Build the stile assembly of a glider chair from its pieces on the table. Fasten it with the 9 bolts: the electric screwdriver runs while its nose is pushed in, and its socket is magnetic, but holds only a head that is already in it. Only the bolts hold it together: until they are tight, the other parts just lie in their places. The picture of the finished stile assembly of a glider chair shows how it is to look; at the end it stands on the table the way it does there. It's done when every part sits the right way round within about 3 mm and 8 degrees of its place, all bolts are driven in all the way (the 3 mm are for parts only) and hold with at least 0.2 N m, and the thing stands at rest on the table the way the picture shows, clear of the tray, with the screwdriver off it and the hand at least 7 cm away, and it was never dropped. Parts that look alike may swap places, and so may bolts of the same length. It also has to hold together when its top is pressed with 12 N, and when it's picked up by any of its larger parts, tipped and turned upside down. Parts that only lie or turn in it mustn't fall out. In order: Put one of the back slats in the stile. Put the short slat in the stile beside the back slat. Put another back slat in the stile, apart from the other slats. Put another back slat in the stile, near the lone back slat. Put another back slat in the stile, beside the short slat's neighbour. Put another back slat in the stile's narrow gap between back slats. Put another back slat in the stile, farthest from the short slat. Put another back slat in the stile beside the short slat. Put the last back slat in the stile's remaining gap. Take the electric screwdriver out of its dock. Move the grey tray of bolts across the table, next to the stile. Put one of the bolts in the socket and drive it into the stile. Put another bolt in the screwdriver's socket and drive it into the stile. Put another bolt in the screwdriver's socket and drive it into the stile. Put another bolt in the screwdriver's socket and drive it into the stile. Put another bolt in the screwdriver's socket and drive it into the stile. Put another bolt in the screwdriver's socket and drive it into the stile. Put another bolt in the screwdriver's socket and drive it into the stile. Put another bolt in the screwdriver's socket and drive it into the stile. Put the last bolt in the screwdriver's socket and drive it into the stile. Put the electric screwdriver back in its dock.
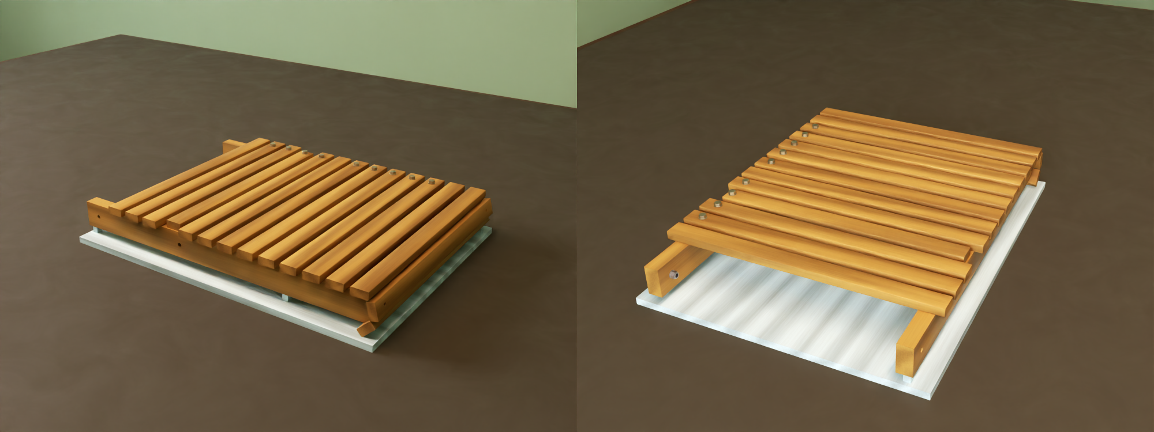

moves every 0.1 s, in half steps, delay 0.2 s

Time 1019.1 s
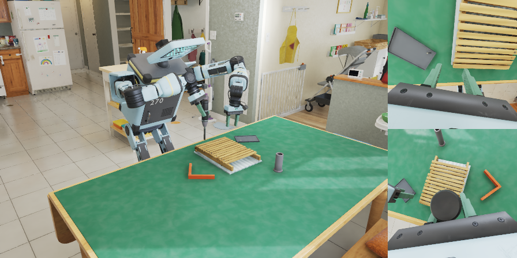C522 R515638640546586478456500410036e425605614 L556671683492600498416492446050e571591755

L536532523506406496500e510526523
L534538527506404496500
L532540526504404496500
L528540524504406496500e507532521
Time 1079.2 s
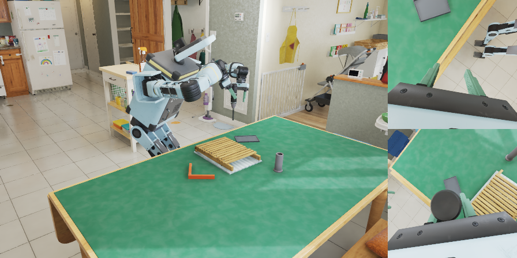C522 R563630701552585500499501400036e497602636 L579659775491594467410506543059e552617863

B512521569
B512520567
B511517560
B509514549
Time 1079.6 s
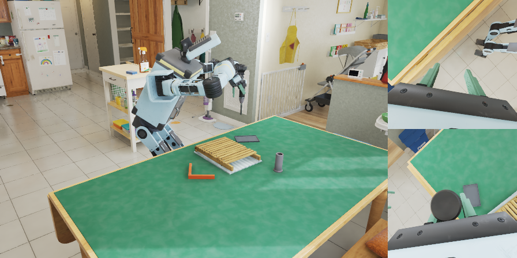C522 R581630734551585511520501402036e534602659 L581660810498594466403506523059e533617892

B506510535
B503505518
hold
hold
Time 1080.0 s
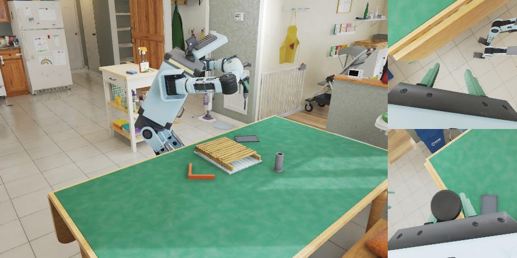C522 R589630755549586518533501406036e549602672 L578660830502594466401506509059e522617903

hold
hold
hold
hold
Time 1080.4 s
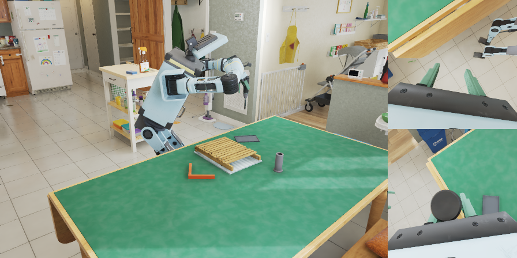C522 R588630755549585518533501406036e549602672 L578660830502594466401506509059e522617903

hold
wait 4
R498498498
R501498488500502500500
R502498476500504500500
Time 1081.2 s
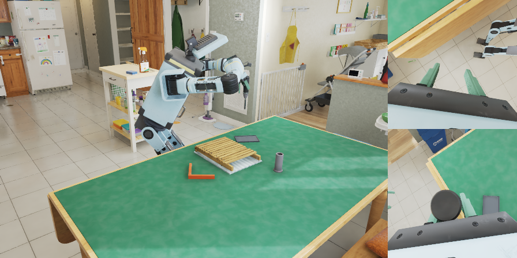C522 R589630755549585518533501406036e549602672 L578660830502594466401506509059e522617903

R503498456500508502500
R507500436500512502500
R508500416500516502500
R509500406500518504500
